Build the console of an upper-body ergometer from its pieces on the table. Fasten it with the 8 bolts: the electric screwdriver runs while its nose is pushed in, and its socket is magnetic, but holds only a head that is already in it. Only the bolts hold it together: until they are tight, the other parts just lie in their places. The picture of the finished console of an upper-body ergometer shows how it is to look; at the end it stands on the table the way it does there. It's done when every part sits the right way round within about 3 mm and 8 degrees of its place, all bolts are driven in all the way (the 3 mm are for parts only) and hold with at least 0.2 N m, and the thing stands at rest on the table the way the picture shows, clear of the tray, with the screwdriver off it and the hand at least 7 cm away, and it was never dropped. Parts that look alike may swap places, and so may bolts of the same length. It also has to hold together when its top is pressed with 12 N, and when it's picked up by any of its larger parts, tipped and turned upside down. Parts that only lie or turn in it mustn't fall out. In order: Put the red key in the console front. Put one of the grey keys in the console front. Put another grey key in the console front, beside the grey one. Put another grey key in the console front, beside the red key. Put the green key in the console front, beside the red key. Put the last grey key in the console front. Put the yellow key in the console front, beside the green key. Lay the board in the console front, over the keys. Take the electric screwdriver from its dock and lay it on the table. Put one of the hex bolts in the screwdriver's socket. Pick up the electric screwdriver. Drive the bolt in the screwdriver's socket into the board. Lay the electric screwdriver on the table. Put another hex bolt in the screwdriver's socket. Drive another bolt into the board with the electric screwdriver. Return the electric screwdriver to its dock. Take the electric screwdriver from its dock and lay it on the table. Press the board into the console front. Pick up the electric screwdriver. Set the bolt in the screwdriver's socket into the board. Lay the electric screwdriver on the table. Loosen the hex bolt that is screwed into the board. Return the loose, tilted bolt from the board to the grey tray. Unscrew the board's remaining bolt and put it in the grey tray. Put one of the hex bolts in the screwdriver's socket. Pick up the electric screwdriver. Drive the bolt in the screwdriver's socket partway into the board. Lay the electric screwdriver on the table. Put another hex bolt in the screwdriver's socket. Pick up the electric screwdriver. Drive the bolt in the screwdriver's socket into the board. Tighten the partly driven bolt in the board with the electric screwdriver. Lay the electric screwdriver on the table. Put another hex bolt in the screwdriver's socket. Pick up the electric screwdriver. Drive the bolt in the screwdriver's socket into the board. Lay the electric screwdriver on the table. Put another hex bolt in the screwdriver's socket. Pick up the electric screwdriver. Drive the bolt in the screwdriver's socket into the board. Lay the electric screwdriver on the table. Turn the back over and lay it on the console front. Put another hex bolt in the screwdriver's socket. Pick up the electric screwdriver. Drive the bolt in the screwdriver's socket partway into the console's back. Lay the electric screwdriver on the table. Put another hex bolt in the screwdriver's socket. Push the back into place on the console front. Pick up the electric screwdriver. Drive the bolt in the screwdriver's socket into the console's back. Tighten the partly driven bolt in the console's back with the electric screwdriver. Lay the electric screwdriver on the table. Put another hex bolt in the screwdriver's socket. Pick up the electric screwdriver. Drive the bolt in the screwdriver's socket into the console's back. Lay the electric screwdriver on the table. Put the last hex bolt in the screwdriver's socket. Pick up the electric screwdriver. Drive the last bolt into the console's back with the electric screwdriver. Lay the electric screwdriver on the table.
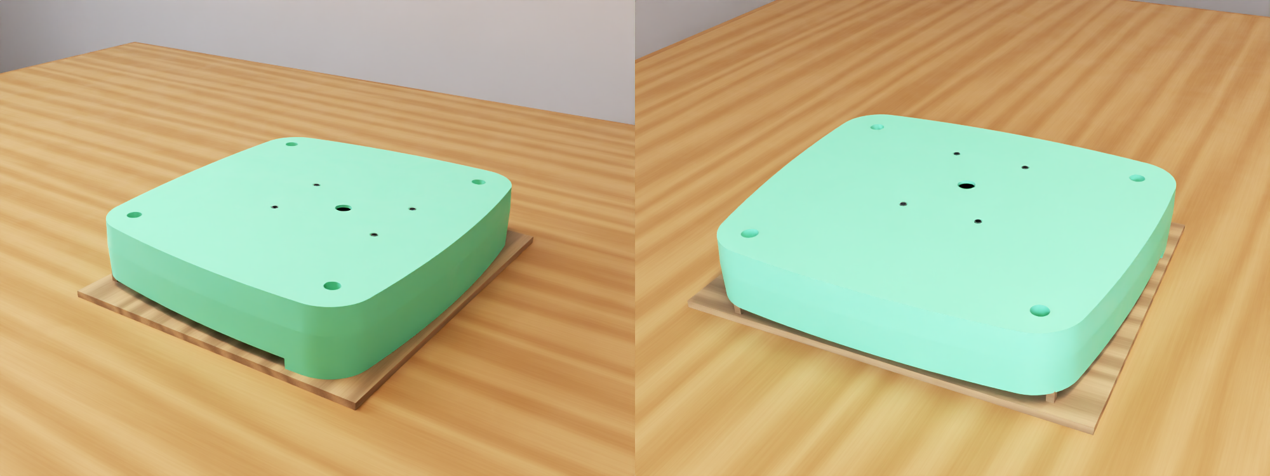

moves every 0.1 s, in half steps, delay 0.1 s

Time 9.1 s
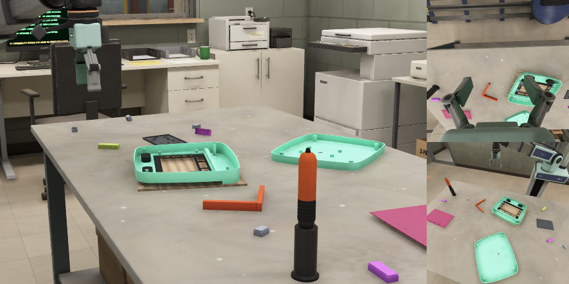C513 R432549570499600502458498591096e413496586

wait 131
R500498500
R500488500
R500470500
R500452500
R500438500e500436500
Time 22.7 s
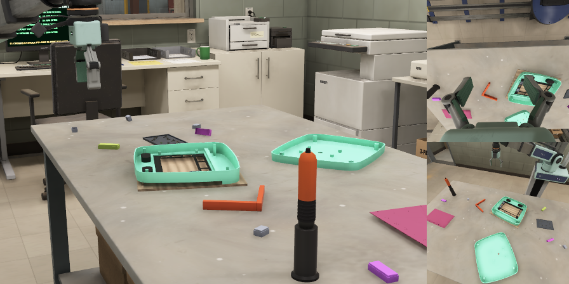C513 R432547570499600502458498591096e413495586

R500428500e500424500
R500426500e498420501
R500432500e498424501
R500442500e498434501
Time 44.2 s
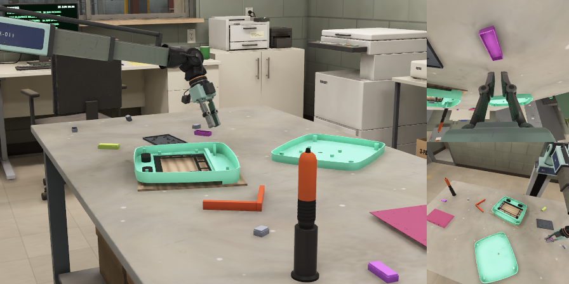C513 R497608759535589471563500577008e458550766

R507526497500470500500
R504532499
R502524499500494500500
hold
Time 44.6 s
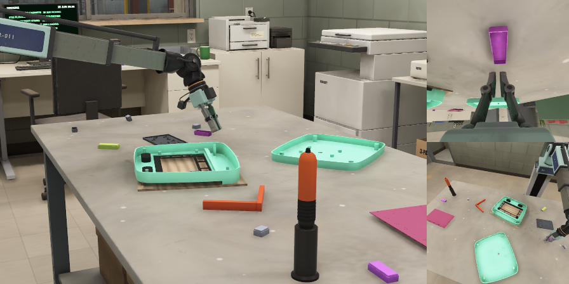C513 R499612758540589478549500587008e455554761

hold
hold
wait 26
R496494501501500502500
R493484503505500507500
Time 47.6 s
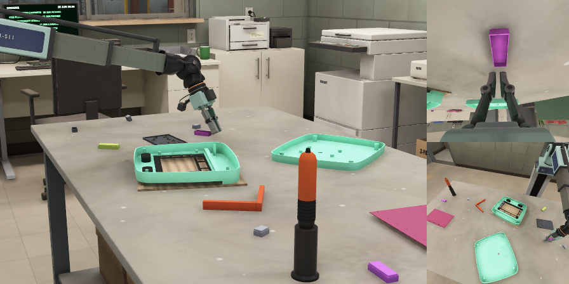C513 R499613758540589478548500588008e455555761

R478482509512500521500
R463488515521500537500
R450496522528500549500
R446502526532498554500
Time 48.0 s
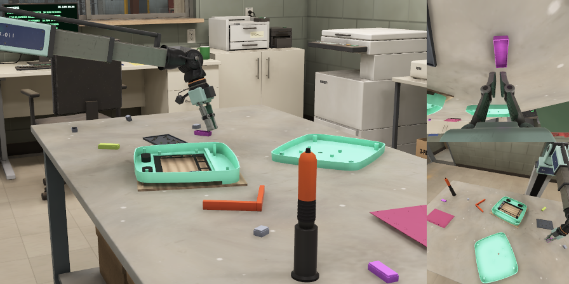C513 R494611760527595486548500588008e457550759

R453508523529498547500
R467512515522498534500
R481520507
R491526504506500509500
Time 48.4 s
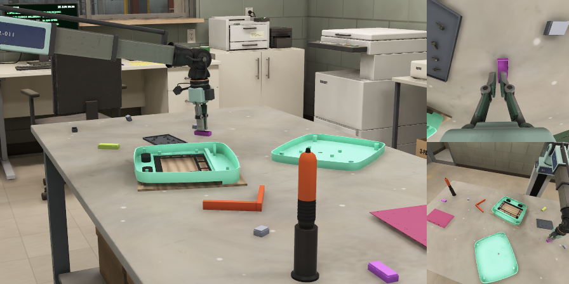C513 R486612764502600501548498588008e464548755

R496522500501500504500
R500514500501500502492
hold
hold
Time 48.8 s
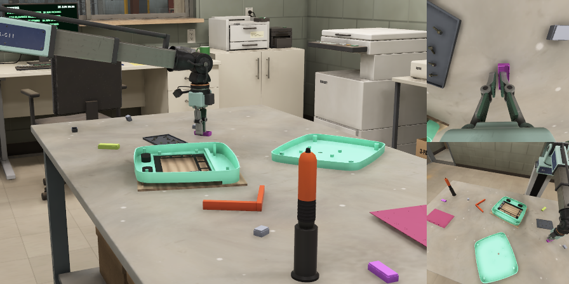C513 R485615764500600502547498588004e465551754

hold
hold
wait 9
R500490500
R500474500
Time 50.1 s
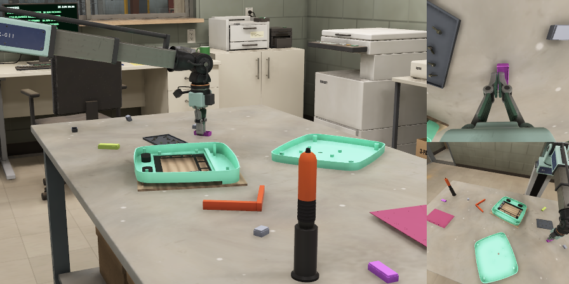C513 R485615764500600502547498588000e465551754

R499458486500504500500
R497454460502512499500
R498460428504520499500
R495472399503528497500
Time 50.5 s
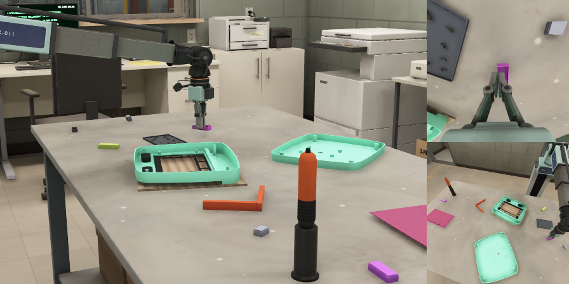C513 R485610762500600502550498587000e464546752

R492482381505534496500
R490488371505538496500
R493490365505538496500
R494490365505538496500
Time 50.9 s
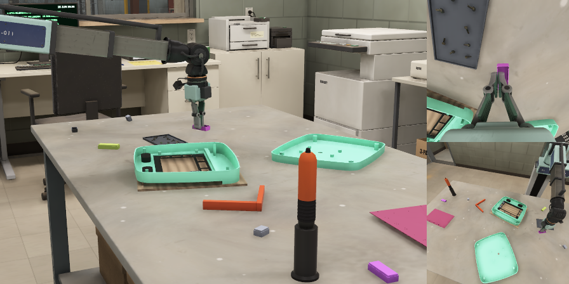C513 R484605743503600505565494576000e461542733

R496490364503538497500
R497490366503538497500
R497490366505538496500
R496490368505538496500
